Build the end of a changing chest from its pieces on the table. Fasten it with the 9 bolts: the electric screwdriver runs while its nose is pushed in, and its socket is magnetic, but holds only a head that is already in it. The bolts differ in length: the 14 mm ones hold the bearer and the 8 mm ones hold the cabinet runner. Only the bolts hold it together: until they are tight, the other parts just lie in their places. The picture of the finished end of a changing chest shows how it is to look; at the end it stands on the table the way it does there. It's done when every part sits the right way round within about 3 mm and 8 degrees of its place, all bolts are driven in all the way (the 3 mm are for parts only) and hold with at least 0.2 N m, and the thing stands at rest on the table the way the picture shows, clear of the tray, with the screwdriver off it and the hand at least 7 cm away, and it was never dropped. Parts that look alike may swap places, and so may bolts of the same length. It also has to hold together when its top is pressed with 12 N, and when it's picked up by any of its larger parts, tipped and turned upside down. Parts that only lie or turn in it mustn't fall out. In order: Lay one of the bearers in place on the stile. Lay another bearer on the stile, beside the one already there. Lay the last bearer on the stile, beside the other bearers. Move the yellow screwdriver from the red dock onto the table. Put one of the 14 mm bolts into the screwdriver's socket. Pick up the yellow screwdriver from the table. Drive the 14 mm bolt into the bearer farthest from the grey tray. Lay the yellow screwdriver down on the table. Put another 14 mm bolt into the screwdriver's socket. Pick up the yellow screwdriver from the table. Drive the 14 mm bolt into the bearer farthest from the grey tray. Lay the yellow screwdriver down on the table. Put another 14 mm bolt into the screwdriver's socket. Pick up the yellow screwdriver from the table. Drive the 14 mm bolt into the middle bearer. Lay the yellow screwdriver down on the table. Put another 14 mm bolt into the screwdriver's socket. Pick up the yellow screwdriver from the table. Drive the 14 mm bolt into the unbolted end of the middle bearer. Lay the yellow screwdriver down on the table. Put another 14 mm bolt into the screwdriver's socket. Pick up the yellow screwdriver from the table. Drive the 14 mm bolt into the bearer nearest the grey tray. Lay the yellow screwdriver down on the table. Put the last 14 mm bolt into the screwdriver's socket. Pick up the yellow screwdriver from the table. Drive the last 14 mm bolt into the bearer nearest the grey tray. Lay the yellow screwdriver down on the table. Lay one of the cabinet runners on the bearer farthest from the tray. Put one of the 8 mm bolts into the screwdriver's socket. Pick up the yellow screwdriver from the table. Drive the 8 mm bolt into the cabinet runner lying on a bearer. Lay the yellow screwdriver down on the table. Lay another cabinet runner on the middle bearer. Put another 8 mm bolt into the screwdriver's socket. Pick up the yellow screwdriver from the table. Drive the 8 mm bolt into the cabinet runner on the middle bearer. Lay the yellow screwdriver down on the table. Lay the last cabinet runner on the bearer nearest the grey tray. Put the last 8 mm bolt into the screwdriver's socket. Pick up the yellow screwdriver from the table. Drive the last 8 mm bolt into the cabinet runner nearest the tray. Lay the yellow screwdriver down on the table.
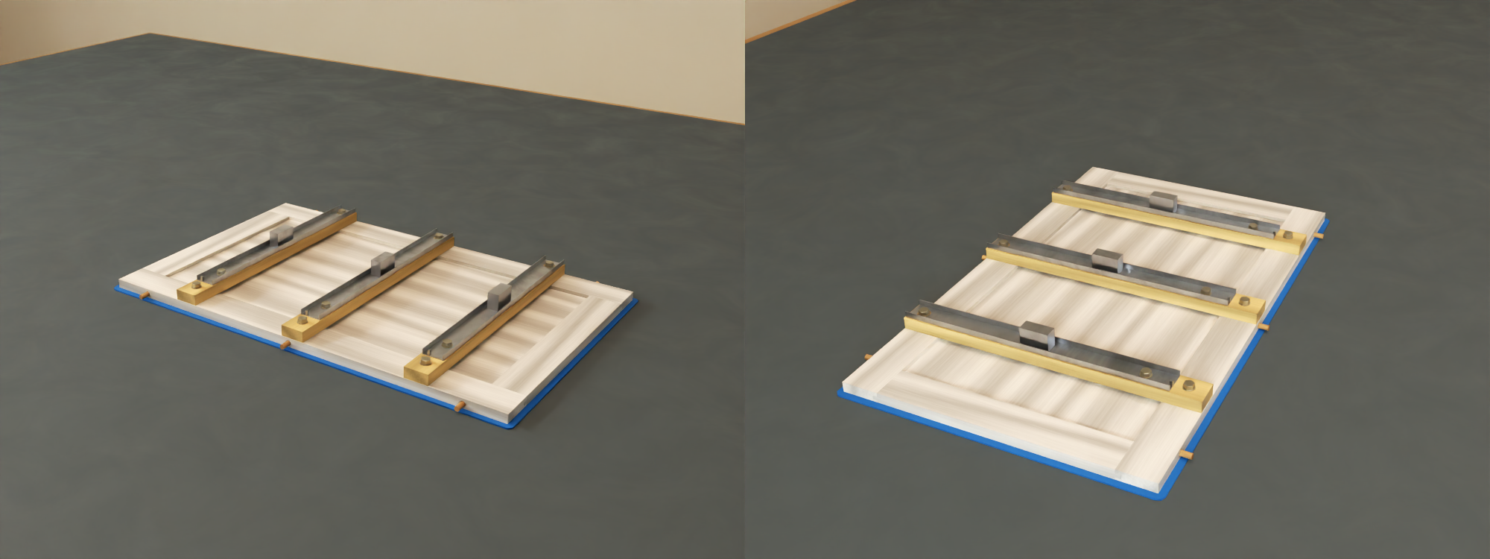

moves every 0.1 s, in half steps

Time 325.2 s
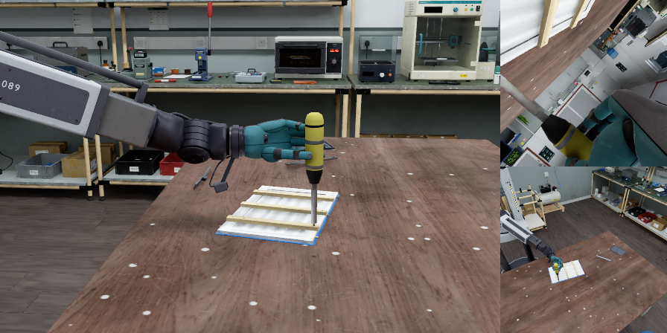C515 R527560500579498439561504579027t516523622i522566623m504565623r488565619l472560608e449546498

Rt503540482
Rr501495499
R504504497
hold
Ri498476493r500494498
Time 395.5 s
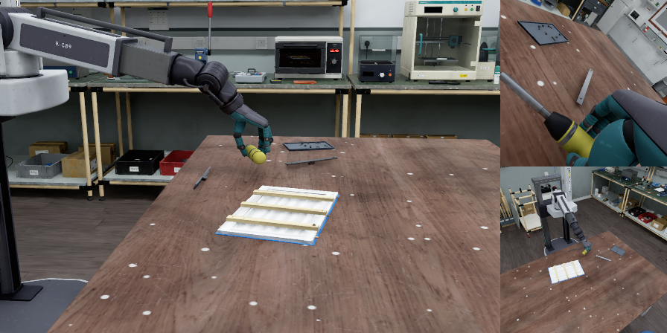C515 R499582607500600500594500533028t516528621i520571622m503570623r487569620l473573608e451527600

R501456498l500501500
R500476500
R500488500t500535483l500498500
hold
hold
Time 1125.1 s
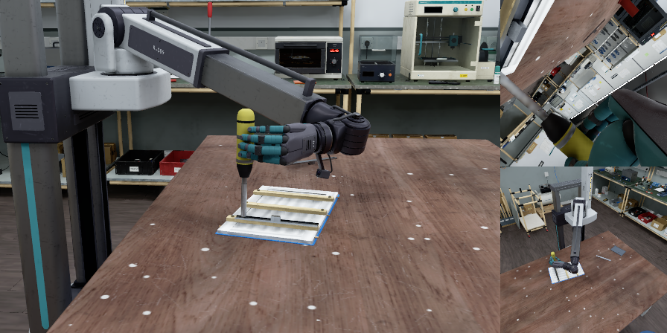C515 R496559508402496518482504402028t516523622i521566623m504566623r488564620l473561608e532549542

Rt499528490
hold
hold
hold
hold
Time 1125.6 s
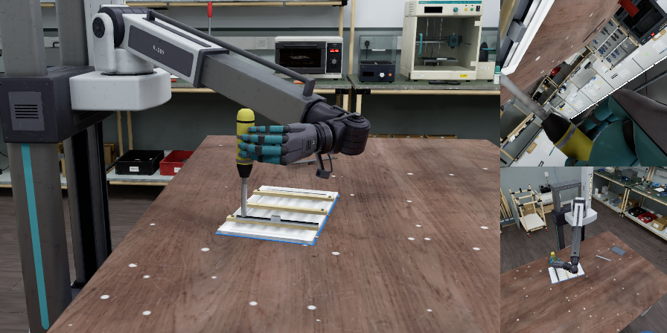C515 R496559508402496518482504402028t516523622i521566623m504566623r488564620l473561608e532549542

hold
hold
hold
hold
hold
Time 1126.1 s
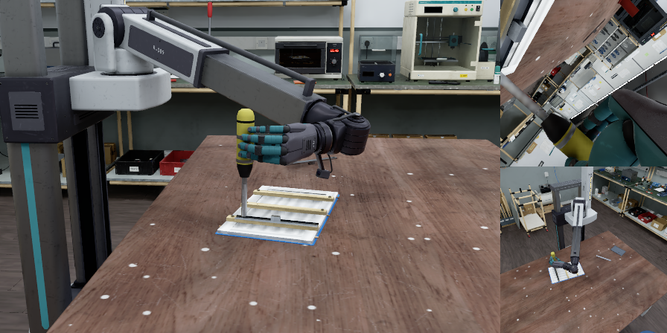C515 R496559508402496518482504402028t516523622i521566623m504566623r488564620l473561608e532549542

hold
Rt499527490
hold
hold
hold
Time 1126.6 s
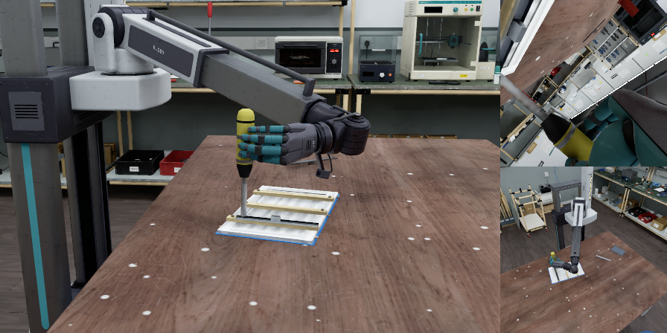C515 R496559508402496518482504402028t515523622i521566623m504566623r488565620l473561608e532549542

hold
hold
hold
hold
hold
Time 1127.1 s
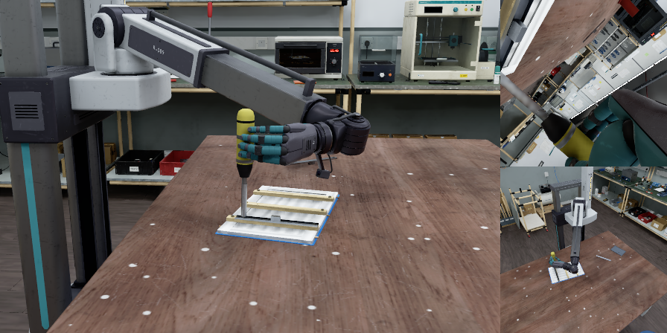C515 R496559508402496518482504402028t515523622i521566623m504566623r488565620l473561608e532549542

hold
hold
hold
hold
R502498501502500501500
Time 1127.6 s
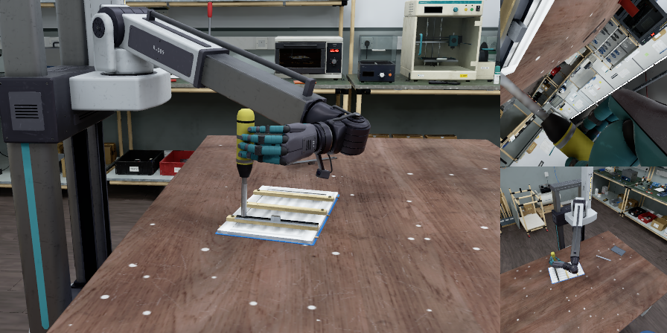C515 R496559508402496518482504402028t515523622i521566623m504566623r488565620l473561608e532549542

R502496501503500499500
hold
R500496500i499485497
hold
hold
Ri500486497
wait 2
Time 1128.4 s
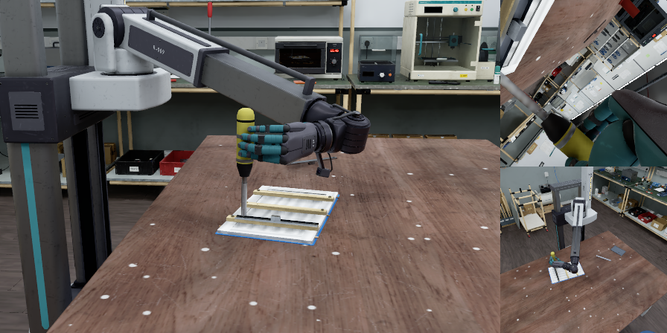C515 R496559508402497518482505402028t515523622i521566623m504566623r488565620l473561608e532549542

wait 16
Rt498527491
hold
hold
hold
hold
hold
Rt499527490
hold
hold
hold
hold
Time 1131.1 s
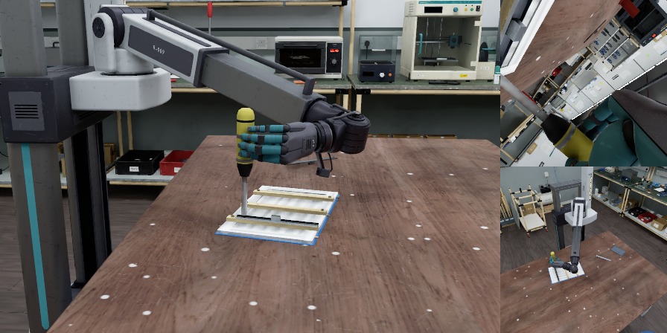C515 R496559508402497518482505402028t515522622i521566623m504566623r488564620l473561608e532549542

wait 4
Rr500493498
hold
hold
hold
R501498503503500499500
hold
R500498500
hold
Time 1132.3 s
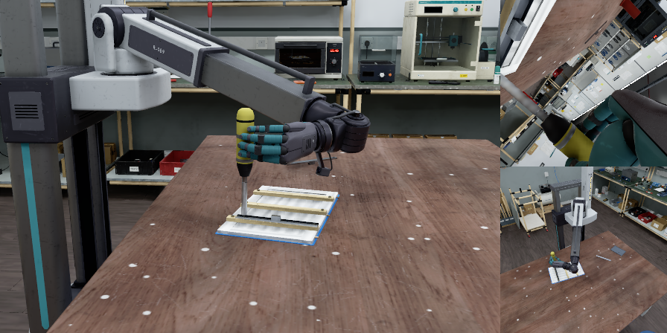C515 R495559508402497518482506402028t515522622i521566623m504566623r487564620l473561608e532548542

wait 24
Rt499527491
hold
hold
hold
hold
hold
hold
hold
hold
hold
hold
hold
hold
hold
hold
hold
hold
hold
R501500503
R501502503r501492497
R502502501
Rr501493498
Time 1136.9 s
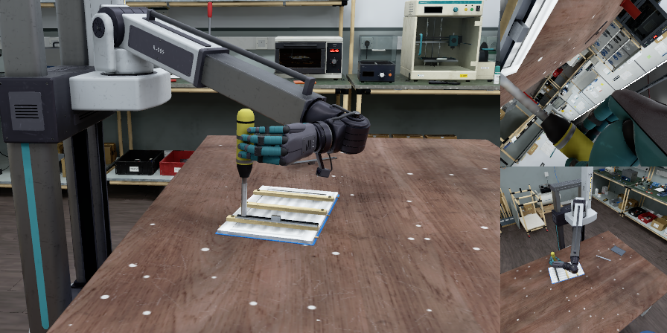C515 R496560508402497518482506402028t515522622i521566623m504565623r488564620l473561608e532549542

R500500500r501494498
hold
Rt500527491
hold
Rr500494498
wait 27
Rr501495498
hold
hold
hold
Rr500496499
R502496501
R502494501
hold
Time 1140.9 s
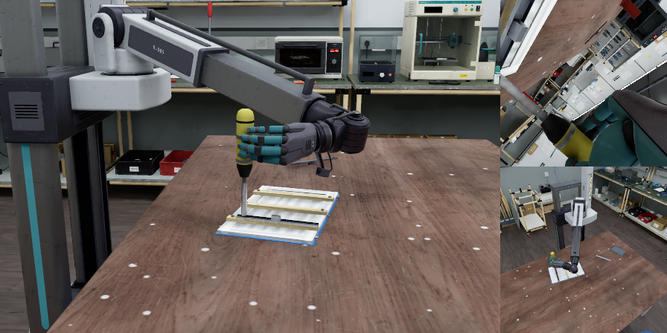C515 R495559508402497518482506402028t515522622i521566623m504565623r488565620l473561608e532548542

Rr500495498
hold
hold
Rr501496499
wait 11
Rt501527491
hold
hold
hold
hold
Rr500496499
hold
hold
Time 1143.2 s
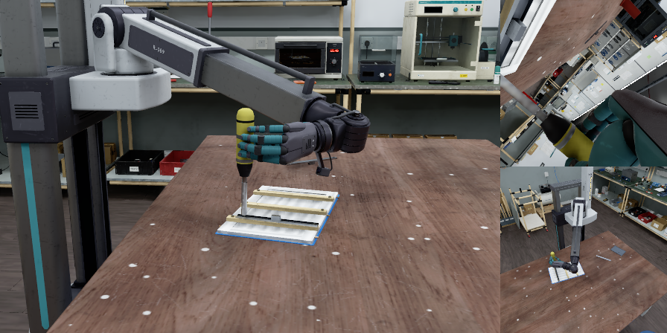C515 R495559508402497518482506402028t515522622i521566623m504565623r488565620l473561608e532548542

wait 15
Rm500493498
hold
R502498501497500501500
Rt500527491
R502500501
R499502502499500502500
hold
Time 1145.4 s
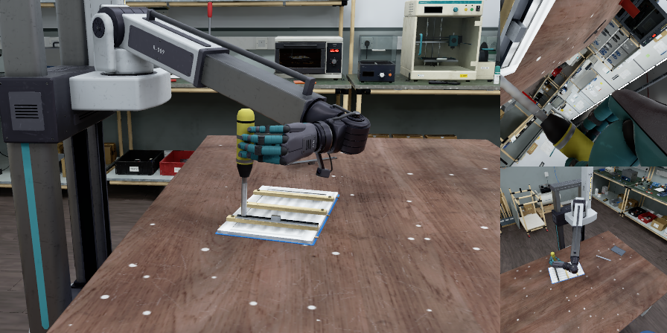C515 R496559508402496518482505402028t515522622i521566623m504565623r488565620l473561608e532549542

R500500500
R502500501
R502500501
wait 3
Rt501527491
hold
hold
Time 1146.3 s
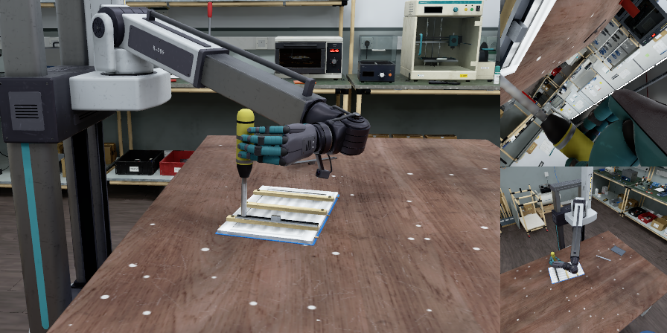C515 R495560508402496518482505402028t515522622i521566623m504565623r488565620l473561608e532549542

hold
Rr500497499
hold
hold
hold
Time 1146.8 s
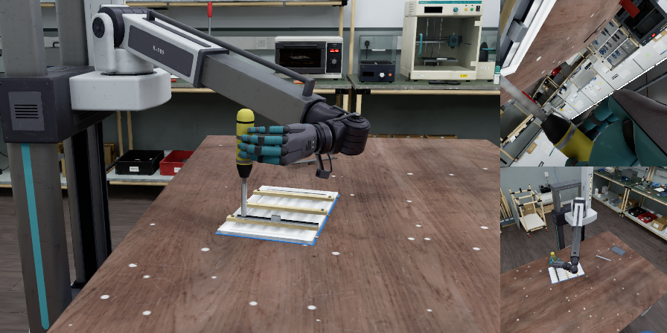C515 R495560508402496518482505402028t515522622i521566623m504566623r488565620l473561608e532549542

hold
hold
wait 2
Rm500492497
hold
hold
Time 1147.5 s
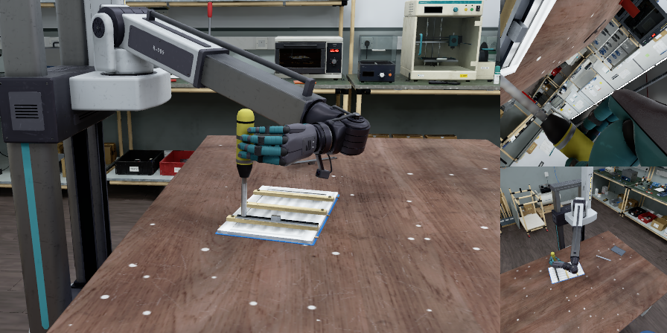C515 R495560508402496518482505402028t515522622i521566623m504565623r488565620l473561608e532549542

hold
hold
hold
hold
hold
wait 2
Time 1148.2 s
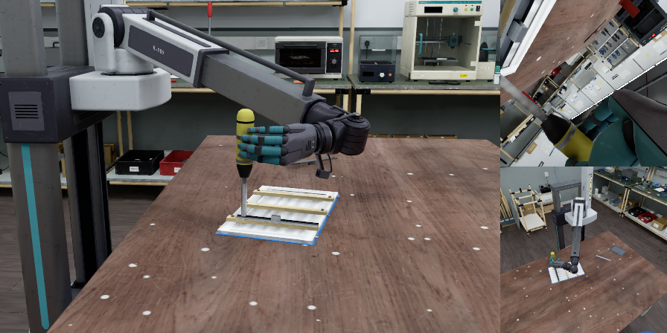C515 R495560508402496518482505402028t515522622i521566623m504565623r487565620l473561608e532549542

hold
hold
hold
hold
hold
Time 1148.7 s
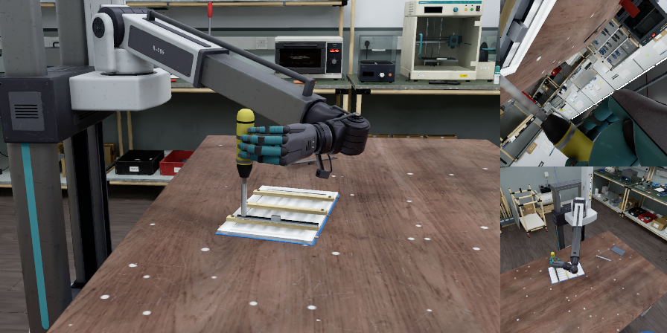C515 R495560508402496518482505402028t515522622i521565623m504565623r487565620l473561608e532549542

Rm501492497
hold
hold
hold
hold
hold
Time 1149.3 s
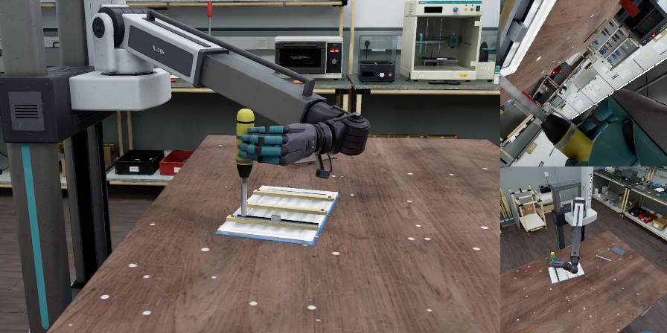C515 R495560508402496518482505402028t515522622i521565623m505565623r488565620l473561608e532549542

hold
hold
hold
hold
hold
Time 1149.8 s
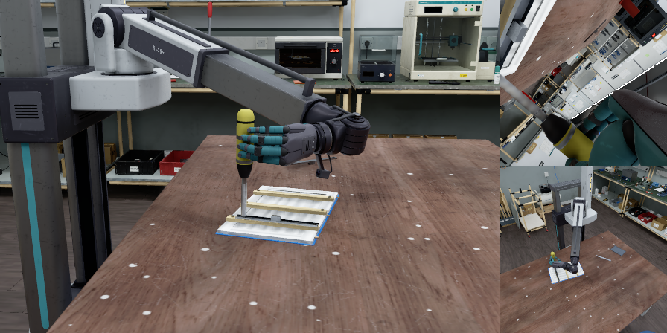C515 R495560508402496518482505402028t515522622i521565623m505565623r488565620l473561608e532549542

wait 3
R500496500t502527491
hold
Rr500498500
Rt501527491
hold
Rr500497499
Rr500496499
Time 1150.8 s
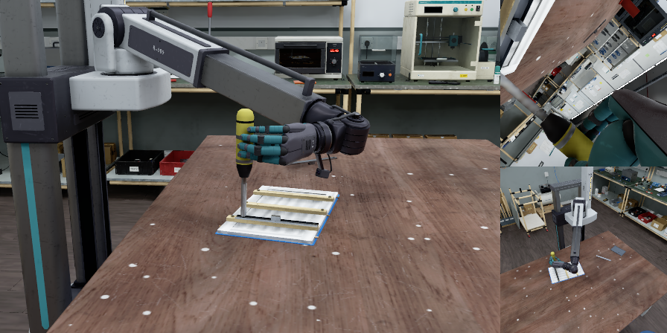C515 R495559508402496518482505402028t516522622i521566623m505565623r487565620l473561608e532549542

hold
Rt500527491
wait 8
Ri499486497
hold
hold
hold
Rt499527491
Rr501497499
hold
hold
hold
hold
hold
hold
hold
Rr500498499
hold
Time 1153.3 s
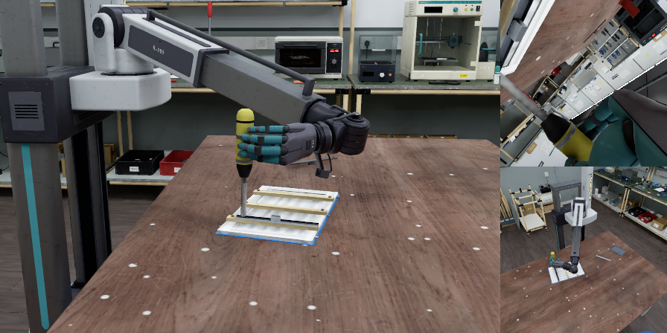C515 R495559508402496518482505402028t516522622i521565623m505565623r488565620l473561608e532549542

hold
hold
Rr500498500
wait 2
Rr500497499
Rr500496499
R502496501503500499500
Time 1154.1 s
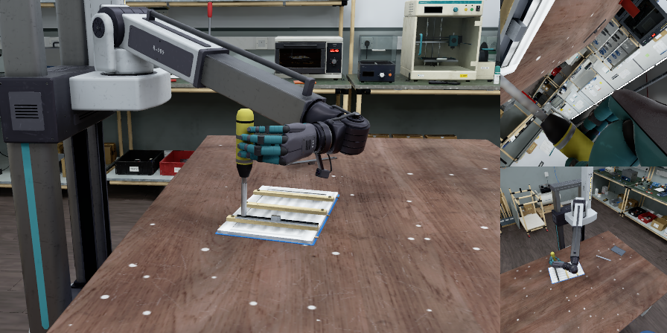C515 R495559508402496518482505402028t515522622i521565623m505565623r487565620l473561608e532549542

Rr501497499
R501496503
R499496502
hold
Rr500498500
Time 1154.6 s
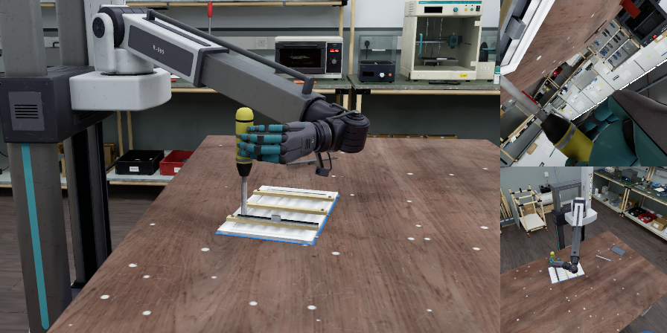C515 R495559508402497518482506402028t515522622i521565623m505565623r488565620l473561608e532548542

R502498501
hold
Rr500496499
hold
hold
hold
Rt500527491
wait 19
Rt501527491
hold
hold
hold
hold
hold
hold
hold
R500498500497500501500
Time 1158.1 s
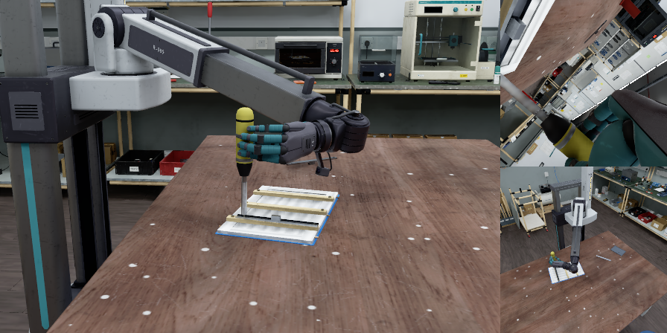C515 R495559508402497518482506402028t515522622i521565623m505565623r488565620l473561608e532548542

R500500500
R502502501
R502502501
R502502501t500527491
hold
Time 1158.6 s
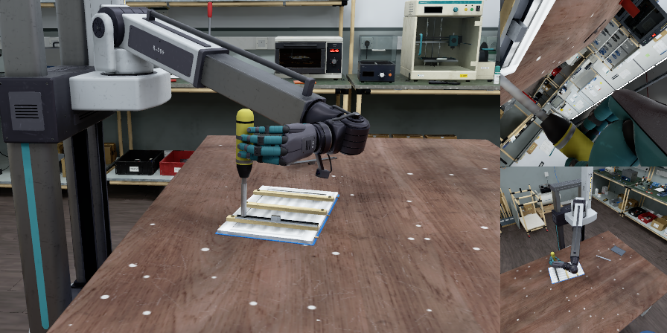C515 R495559508402496518482505402028t515522622i521565623m505565623r488565620l473561608e532549542

hold
R501500503
hold
R502500501
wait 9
Rm499492497
hold
hold
Rt501527491
hold
hold
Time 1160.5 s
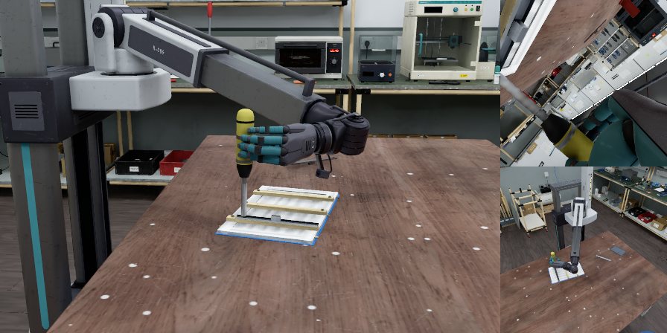C515 R495560508402496518482505402028t515522622i521565623m503565623r488565620l473561608e532549542

hold
hold
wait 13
Rt500527491
R502498501
R502494501
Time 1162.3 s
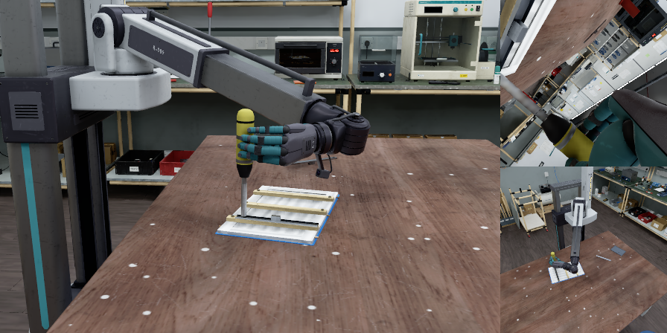C515 R495560508402496518482505402028t515522622i521565623m503565623r488565620l473561608e532549542

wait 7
Rm501491496
Rr500497499
hold
hold
Rr500498500
hold
hold
Rr500496499
